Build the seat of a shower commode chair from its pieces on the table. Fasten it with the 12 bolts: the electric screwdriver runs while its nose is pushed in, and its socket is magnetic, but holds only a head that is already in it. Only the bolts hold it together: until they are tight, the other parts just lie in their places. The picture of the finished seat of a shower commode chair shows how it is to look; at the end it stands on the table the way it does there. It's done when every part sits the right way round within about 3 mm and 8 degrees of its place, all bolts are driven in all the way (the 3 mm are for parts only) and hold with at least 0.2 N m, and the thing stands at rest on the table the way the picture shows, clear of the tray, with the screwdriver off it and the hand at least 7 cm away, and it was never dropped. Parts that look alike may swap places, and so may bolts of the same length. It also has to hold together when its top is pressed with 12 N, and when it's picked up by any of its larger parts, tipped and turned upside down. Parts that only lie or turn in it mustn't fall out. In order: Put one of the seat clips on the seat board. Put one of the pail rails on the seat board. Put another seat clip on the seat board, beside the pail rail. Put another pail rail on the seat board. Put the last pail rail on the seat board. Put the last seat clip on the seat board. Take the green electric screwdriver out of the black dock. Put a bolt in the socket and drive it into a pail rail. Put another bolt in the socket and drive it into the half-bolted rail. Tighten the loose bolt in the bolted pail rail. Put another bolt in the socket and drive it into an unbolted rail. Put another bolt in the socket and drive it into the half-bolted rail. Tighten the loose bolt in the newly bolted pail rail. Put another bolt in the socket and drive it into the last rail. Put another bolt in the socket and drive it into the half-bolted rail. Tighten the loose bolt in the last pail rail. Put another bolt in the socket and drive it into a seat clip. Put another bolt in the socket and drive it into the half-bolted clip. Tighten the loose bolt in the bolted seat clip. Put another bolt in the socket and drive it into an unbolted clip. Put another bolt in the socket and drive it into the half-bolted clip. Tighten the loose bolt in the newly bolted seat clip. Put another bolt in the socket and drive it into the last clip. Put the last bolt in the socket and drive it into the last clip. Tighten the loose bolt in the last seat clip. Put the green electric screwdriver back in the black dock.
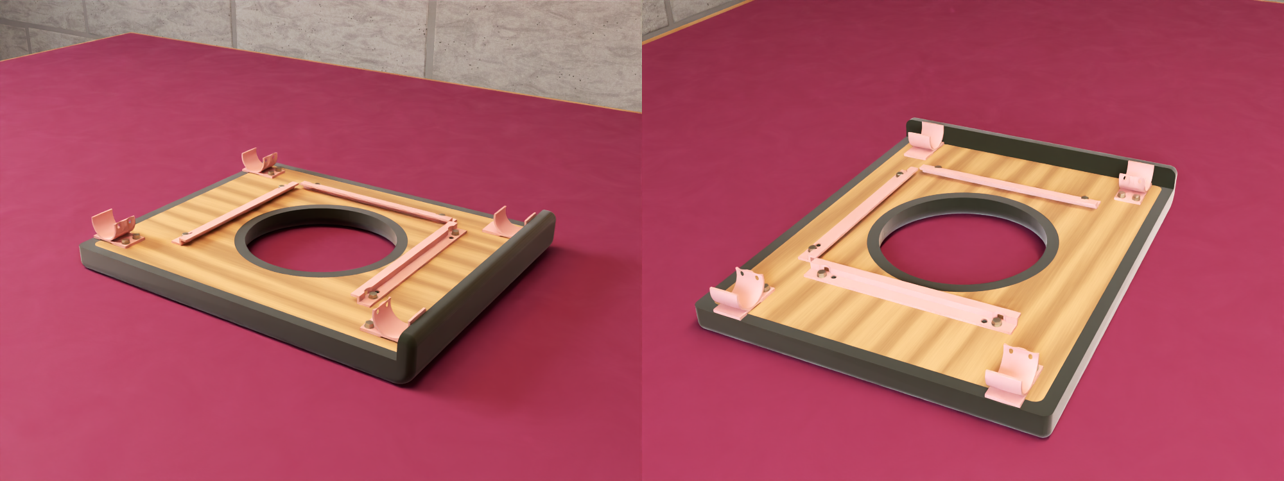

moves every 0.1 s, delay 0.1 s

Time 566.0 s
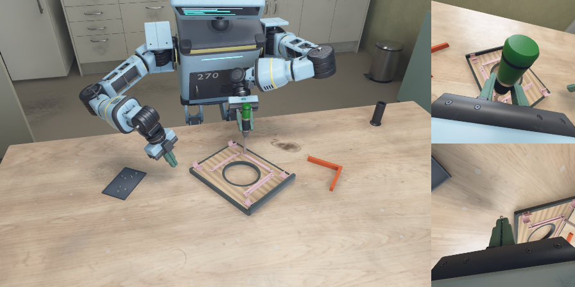C537 R463704491538592504568469566002e384663539 L526681512508555417400501490031e594629544

R524499501516534494500
R524500502516534495500 L500506499
R524500502517533495500 L500507499
R525499502518532494500e508505496
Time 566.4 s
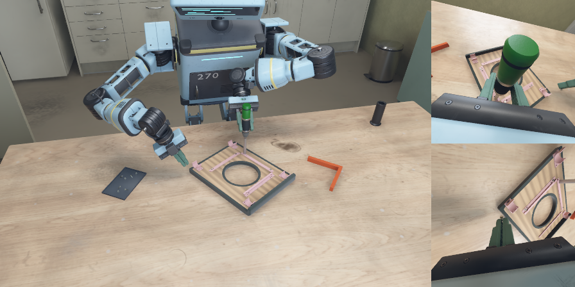C537 R473703492547588504587453516002e388667537 L526681512508555417400501490031e594629544

R525499502519532494500
R525498501520532495500
R525498501521531495500 L501506499
R525498501522531495500
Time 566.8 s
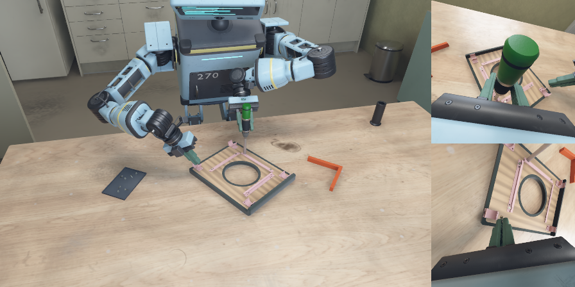C537 R484702492556583505577450462002e392669535 L526681512508555417400501490031e594629544

R525499501523530495500
R524499501523530495500 L500506499
R523500502523529495500
R523500502524528495500e509506497
